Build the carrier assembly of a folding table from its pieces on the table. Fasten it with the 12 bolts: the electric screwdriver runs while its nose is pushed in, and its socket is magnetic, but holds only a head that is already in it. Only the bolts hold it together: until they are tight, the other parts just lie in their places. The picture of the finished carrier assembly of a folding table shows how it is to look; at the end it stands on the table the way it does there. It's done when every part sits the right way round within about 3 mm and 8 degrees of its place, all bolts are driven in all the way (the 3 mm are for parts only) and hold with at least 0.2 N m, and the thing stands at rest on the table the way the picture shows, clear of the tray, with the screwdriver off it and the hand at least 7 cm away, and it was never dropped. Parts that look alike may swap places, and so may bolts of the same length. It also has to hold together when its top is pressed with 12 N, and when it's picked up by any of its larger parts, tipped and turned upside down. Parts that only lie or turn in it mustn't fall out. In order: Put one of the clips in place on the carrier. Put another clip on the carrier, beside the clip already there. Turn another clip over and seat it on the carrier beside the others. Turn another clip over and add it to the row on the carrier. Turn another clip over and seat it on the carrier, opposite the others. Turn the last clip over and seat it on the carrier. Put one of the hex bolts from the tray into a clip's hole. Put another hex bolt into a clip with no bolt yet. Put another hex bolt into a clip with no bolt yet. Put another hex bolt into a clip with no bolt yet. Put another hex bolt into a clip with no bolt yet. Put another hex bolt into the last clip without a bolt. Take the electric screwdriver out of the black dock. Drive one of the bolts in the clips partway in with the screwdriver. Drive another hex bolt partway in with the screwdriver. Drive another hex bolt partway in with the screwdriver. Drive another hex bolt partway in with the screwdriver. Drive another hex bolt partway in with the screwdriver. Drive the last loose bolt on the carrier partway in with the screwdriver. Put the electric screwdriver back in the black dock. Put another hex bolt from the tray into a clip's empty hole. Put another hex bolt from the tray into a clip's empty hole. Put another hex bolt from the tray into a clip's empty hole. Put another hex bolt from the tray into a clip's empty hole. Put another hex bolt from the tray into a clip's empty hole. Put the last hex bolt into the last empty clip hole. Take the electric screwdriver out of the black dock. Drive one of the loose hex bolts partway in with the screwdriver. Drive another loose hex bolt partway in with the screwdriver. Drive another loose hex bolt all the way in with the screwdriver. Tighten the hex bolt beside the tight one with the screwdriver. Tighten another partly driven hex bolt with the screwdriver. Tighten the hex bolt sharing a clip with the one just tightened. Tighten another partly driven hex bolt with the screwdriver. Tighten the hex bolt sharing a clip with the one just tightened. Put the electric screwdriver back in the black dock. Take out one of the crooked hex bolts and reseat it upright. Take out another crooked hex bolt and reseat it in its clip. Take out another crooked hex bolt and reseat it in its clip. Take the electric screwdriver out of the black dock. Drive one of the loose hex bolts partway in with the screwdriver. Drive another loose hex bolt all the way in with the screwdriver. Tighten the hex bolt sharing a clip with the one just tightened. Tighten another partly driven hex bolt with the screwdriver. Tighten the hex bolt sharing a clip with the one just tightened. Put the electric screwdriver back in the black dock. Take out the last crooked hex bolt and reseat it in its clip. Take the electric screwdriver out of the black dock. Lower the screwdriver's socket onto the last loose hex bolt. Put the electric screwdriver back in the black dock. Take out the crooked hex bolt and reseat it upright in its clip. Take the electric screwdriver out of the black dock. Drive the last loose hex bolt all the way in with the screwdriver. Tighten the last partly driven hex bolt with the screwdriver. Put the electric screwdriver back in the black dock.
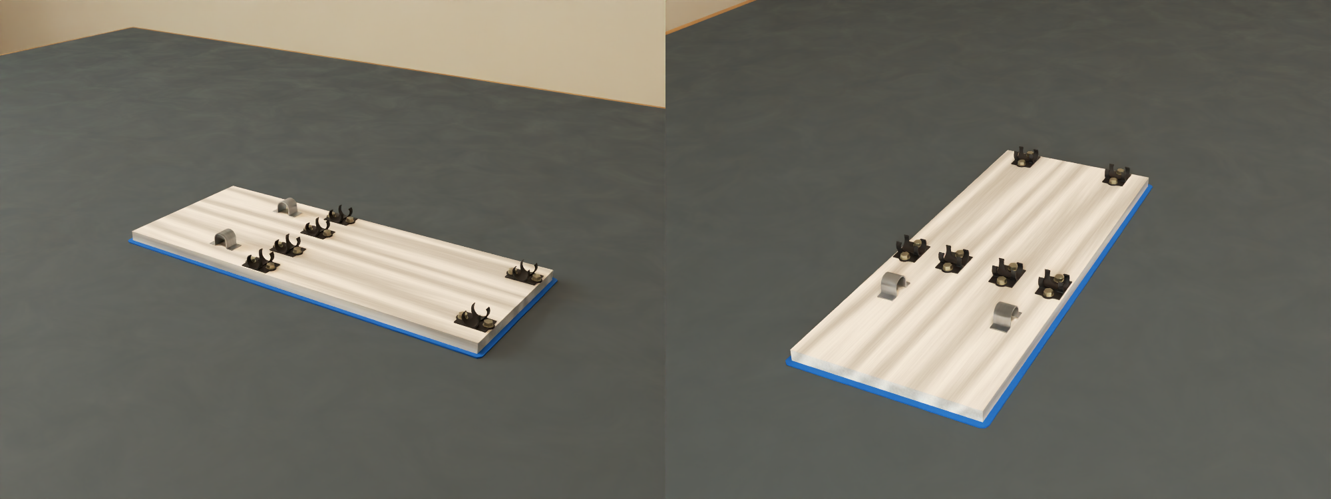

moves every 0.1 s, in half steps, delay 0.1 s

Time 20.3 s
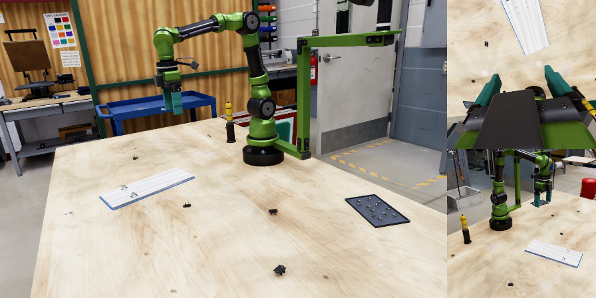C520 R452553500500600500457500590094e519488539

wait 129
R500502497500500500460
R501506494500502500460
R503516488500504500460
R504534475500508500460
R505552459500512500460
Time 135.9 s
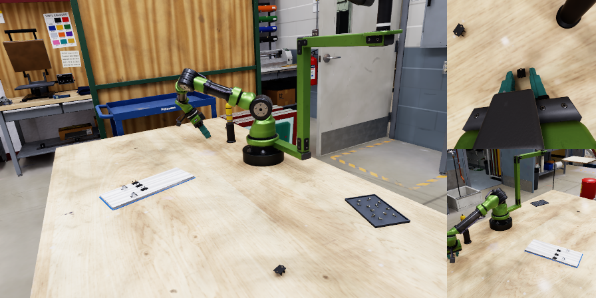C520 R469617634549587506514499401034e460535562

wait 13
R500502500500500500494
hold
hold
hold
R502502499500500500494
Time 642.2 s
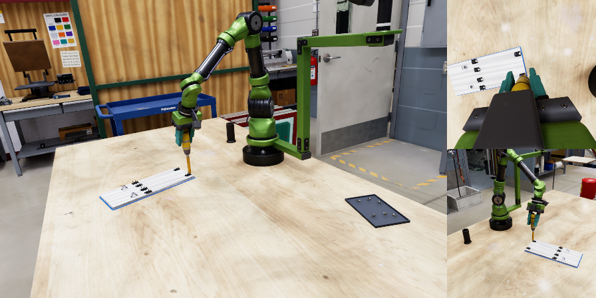C520 R454586517474590534581501559033e521488532

R501508502
R501506502
R500502500
R500500500
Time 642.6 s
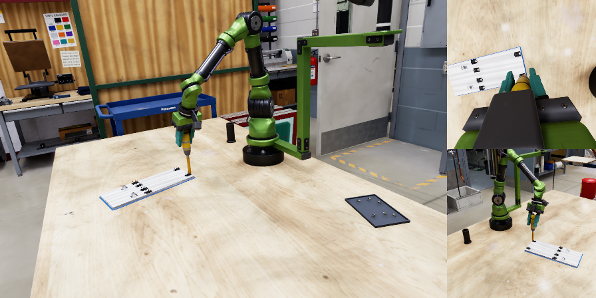C520 R454586517474590534581501559033e521488532

hold
hold
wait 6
R503502500
hold
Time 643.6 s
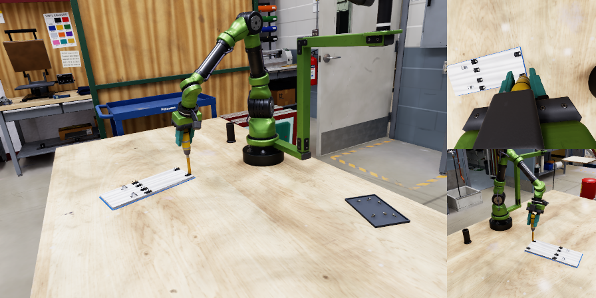C520 R454586517474590534581501559033e521488533

R502504499
R500506500
R500508500
R502510499
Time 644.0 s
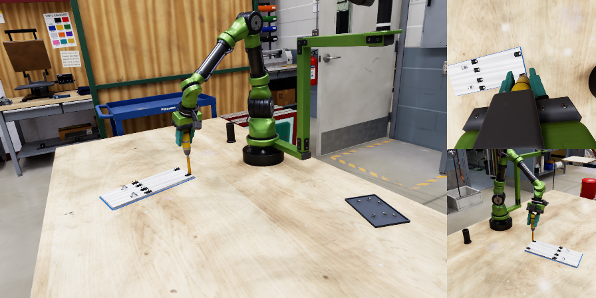C520 R454586517474590534581501559033e521488532

R503510500
hold
hold
hold
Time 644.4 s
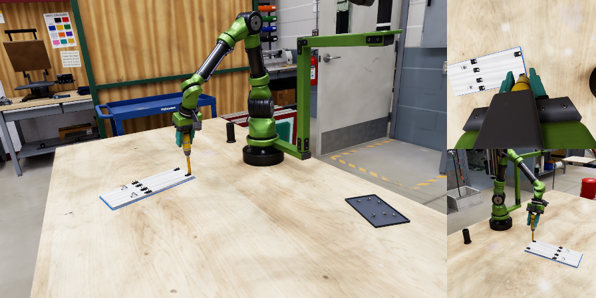C520 R454587517474590534581501559033e521488532

hold
hold
hold
hold
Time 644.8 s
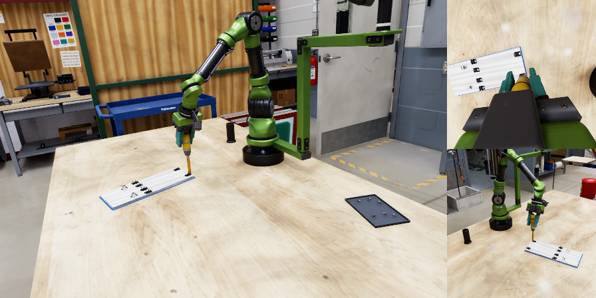C520 R454587517474590534581501559033e521488532

hold
hold
R500504500
R500502500
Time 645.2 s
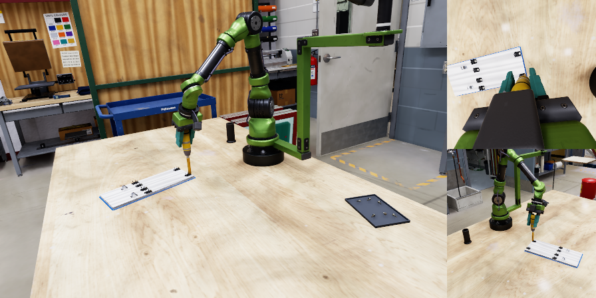C520 R454587517474590534581501559033e521489532

R500500500
R503498500
hold
hold
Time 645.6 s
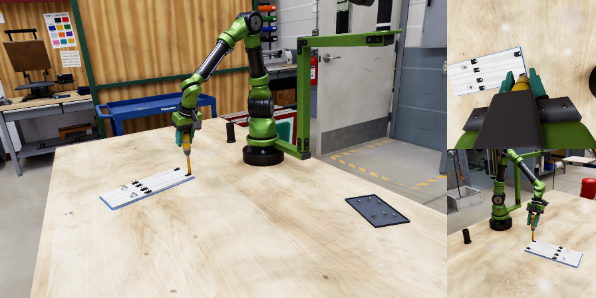C520 R454587517474590534581501559033e521488533

R500500500
hold
Re491500509
hold
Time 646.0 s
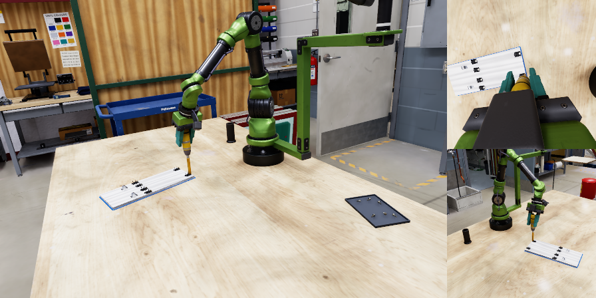C520 R454587517474590534581501559033e520488533

hold
hold
hold
hold
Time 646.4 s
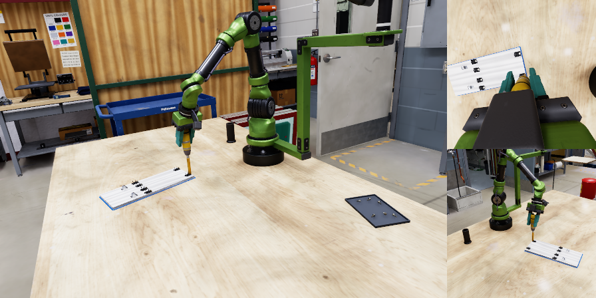C520 R454587517474590534581501559033e520488534

hold
hold
hold
hold
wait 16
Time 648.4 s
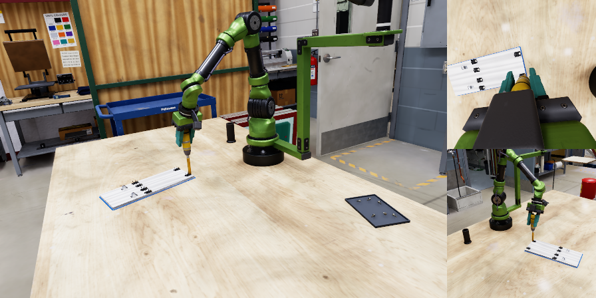C520 R454587517474590534581501559033e520488534

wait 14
R501500502499500498500
R501502504496500498500
R500502510490500497500
R499504516485502496500
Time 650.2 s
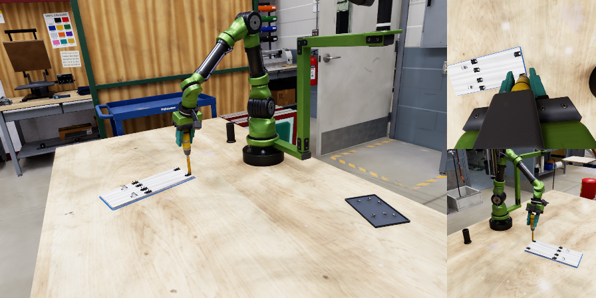C520 R454587518475592531581503559033e521488535

R497506520482502496500
R498506521479500495500
R498508521478500496500
R498510521479500495500
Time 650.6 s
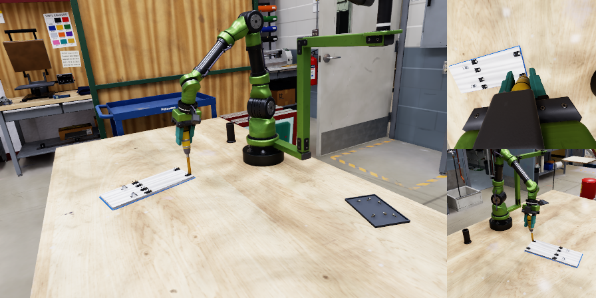C520 R453588522477596516581510557033e523487541

R496510522478500494500
R496512522479500495500
R498512521480500497500
R497512517483498497500
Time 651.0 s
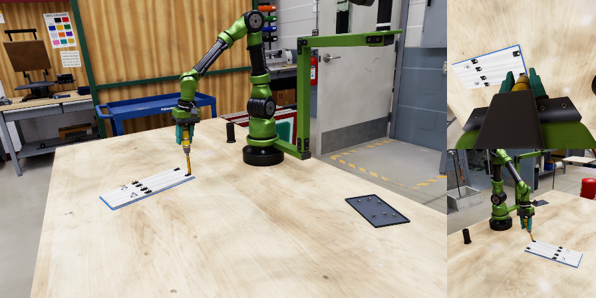C520 R453590527480598500582517555033e524487544

R498510514488498497500
R499508508493500497500
R501504504
R500498503
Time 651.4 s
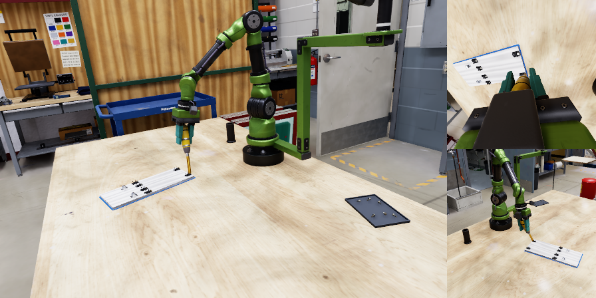C520 R452591528481598492582520554033e524487544

R498490501
R498482501
R499478498
R493478497504498502500
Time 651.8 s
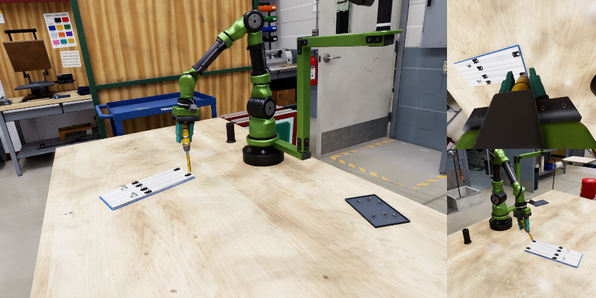C520 R452588529482598493582519554033e525487545

R485484496510498503500
R472488496520500503500
R461488494528498504500
R456488490531496505500
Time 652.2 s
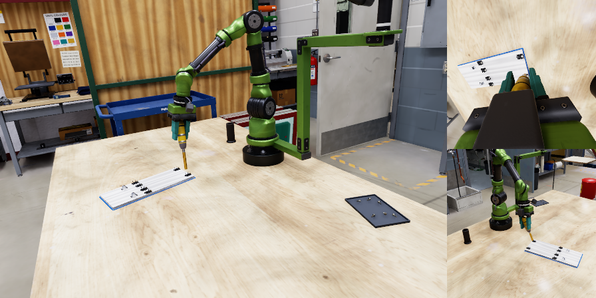C520 R447585528479598507581513558033e522487541

R453488490532496507500
R455490488532494507500
R461494491527494507500
R471496494519496506500
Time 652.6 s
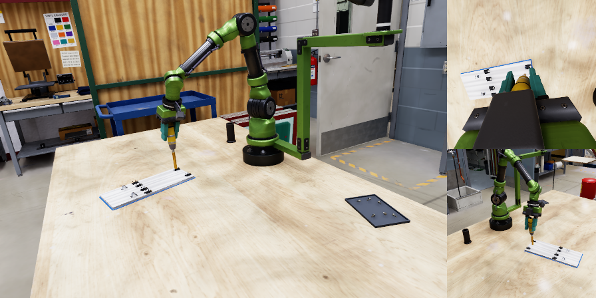C520 R437583526474593527578503563033e515489532

R482498496511498502500
R493498497506498501500
hold
hold
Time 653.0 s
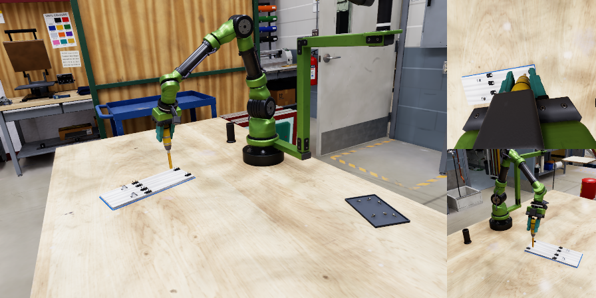C520 R435583525473591532577500564033e513490529

hold
hold
Re492498516
hold
R498498501
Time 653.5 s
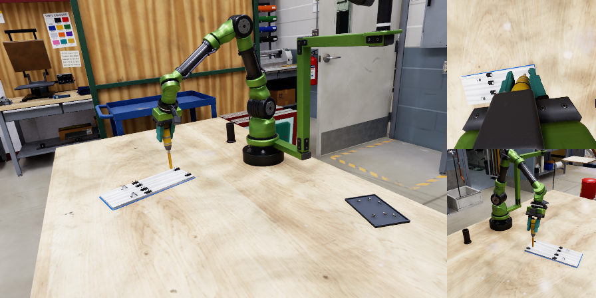C520 R435583525473591532577500564033e512490532

hold
hold
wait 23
R502498503
R506500505
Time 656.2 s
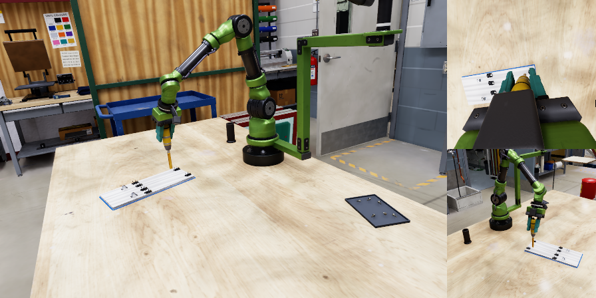C520 R435583525473591532577500564033e512490532

R512500513
R517500520
R522500524
R521500522
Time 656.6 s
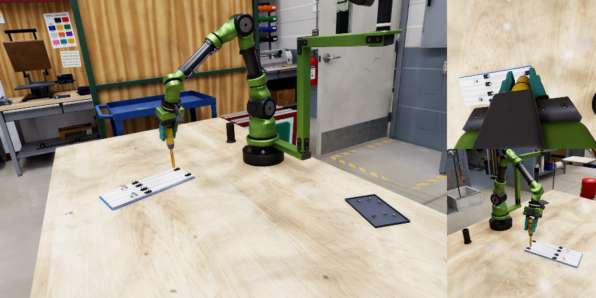C520 R438583529473591532577501564033e515489534

R513500515
R506500508
R502498503
hold
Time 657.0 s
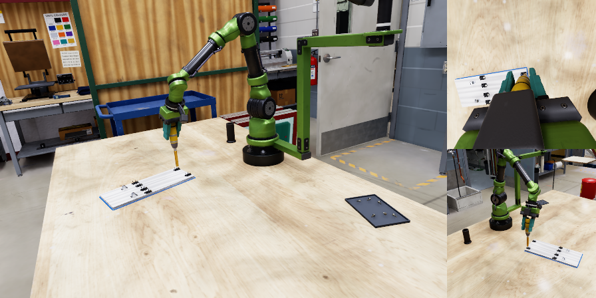C520 R440583531473591532577501564033e517489536

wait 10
R500500500
R501502502
R502504503499502498500
R502504503
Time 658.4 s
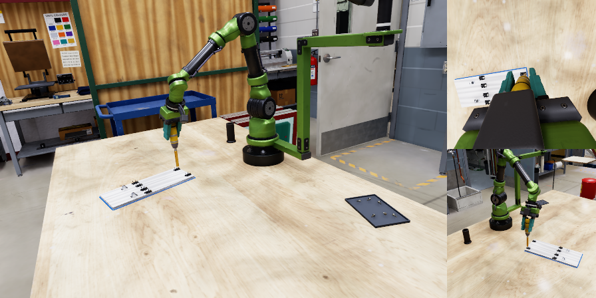C520 R441584531473591532577500563033e517489536

R502502503
hold
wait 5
R500500500
hold
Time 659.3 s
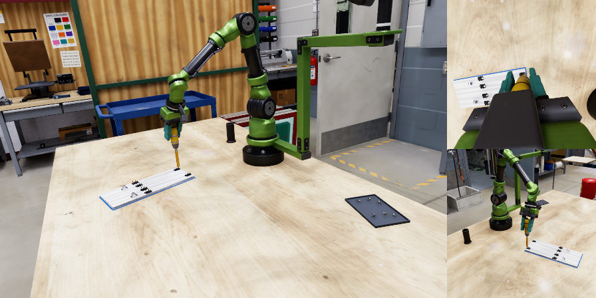C520 R441585532474591532578500563033e517489536

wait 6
R499498498500498500500
R499498498500496500500
hold
hold
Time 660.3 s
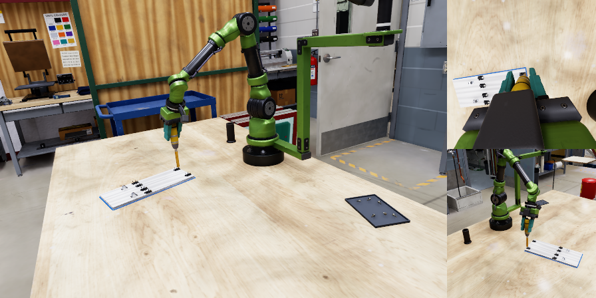C520 R441585532473591531576500564033e517489536

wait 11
R500500500
R500504500
R500506500
R500506500
R500504500
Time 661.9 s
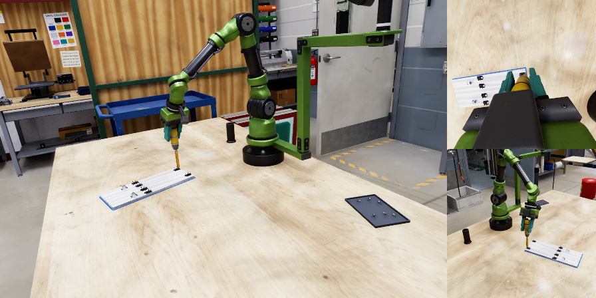C520 R441586532473591532576500565033e516489536

R500504500
hold
hold
hold
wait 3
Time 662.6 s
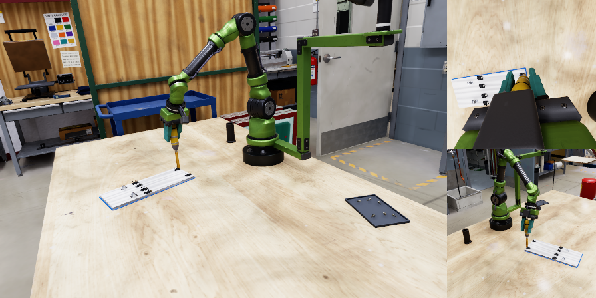C520 R441586532473591532576500564033e516489536

R500504500
R501508502
R501512502
hold
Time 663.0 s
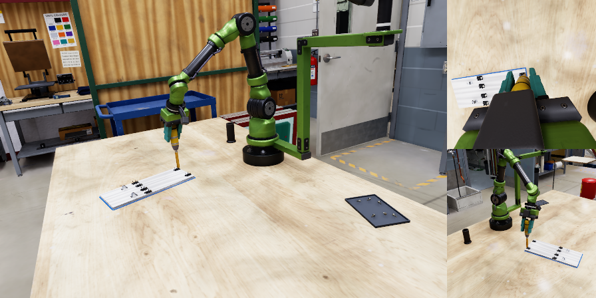C520 R441586532473591531576500565033e516489535

hold
R501502502
R501500502
R500500500
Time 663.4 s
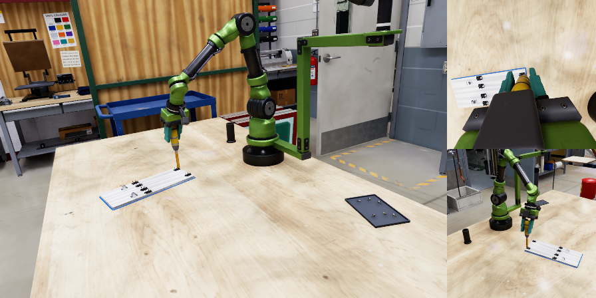C520 R441586532473591531576500565033e516489536

hold
hold
hold
hold
hold
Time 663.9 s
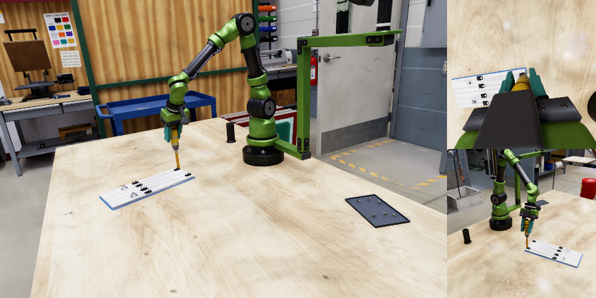C520 R441586532473591531576500564033e516489536

hold
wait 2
R501502502
R501504502
R501506502
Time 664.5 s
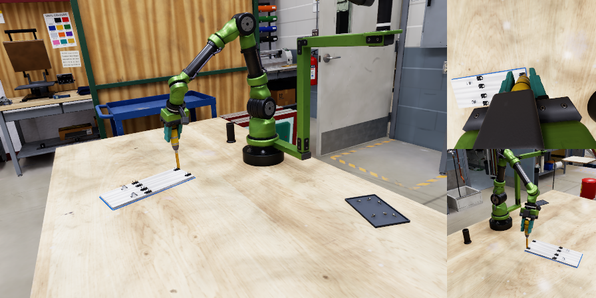C520 R441586532473591531576500565033e516489536

R500508500
R500510500
R501510502
R501508502
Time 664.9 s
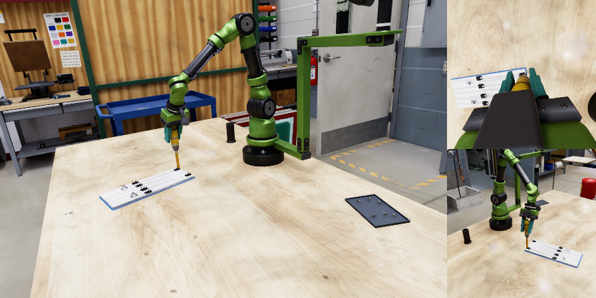C520 R441587532473591531576500565033e516489535

hold
hold
hold
hold
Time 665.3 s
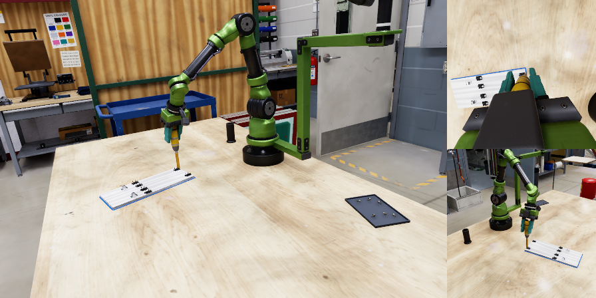C520 R441587532473591531576500565033e516489535

hold
hold
hold
hold
